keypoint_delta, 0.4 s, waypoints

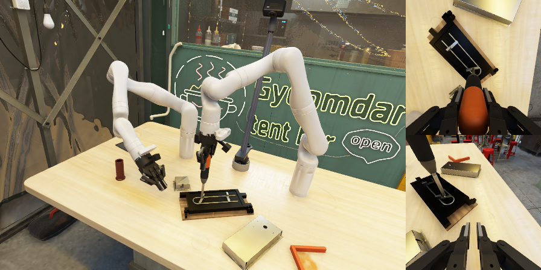R -127 621 816, 65 60 -46, -58 0 -81, 12. L 53 498 815, -1 100 0, -50 0 -86, 35. Camera 1484, 3 42 91, 100 -8 0

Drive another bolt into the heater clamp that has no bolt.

R500500500500500500500500500 L500500499506501510496500493
